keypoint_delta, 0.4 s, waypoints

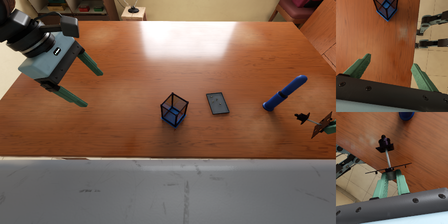R 530 403 174, -27 96 0, 72 20 67, 19. L -211 277 239, 29 96 1, -16 5 -99, 96. Base. Head 0 60. Camera 1282, 0 87 50, 100 0 0

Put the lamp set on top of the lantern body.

R422495499477488502454487495 L506505506590464511469515486 B500500500 E499499
